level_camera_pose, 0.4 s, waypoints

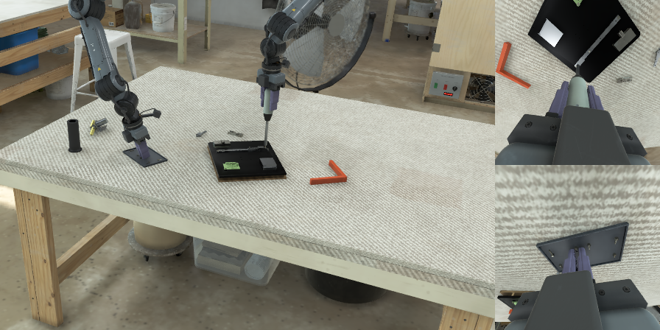R -316 884 1800, 23 96 17, -60 0 80, 7. L 115 702 1873, 0 100 0, -66 0 75, 35. Base. Camera 1663, 3 45 89, 100 -6 0
R421721700523596517440500580007 L529676718500600500434500575035 B500500500

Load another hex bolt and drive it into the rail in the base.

R421722700523596517441500580000 L529676718500600500434500575000
